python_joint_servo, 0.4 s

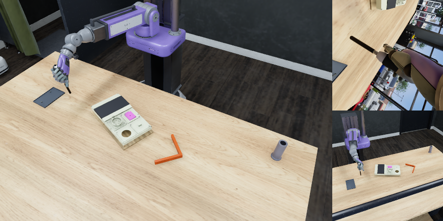R joints 10 95 60 27 -37 -114, 775 -93 183, 75 -49 -45, 45 87 -20, 0, tips 65 96 79, 22 48 89, 5 39 84, -11 36 79, -28 42 74. Torso joints 520. Base. Camera 1405 922 1021, -62 -34 -71, -50 87 1
arm.servo_j([0.172, 1.657, 0.060, 0.469, -0.649, -1.989])
arm.gripper.move(0.000)
arm.move_thumb(0.065, 0.096, 0.079)
arm.move_index(0.022, 0.048, 0.089)
arm.move_middle(0.005, 0.039, 0.084)
arm.move_ring(-0.011, 0.036, 0.079)
arm.move_little(-0.028, 0.042, 0.074)
torso.move(0.520)
base.move(0.000, 0.000, 0.000)

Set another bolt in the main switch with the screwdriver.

arm.servo_j([0.321, 1.607, 0.042, 0.676, -0.550, -2.223])
arm.move_index(0.022, 0.046, 0.085)
arm.move_middle(0.005, 0.038, 0.080)
arm.move_ring(-0.011, 0.036, 0.076)
arm.move_little(-0.028, 0.041, 0.073)
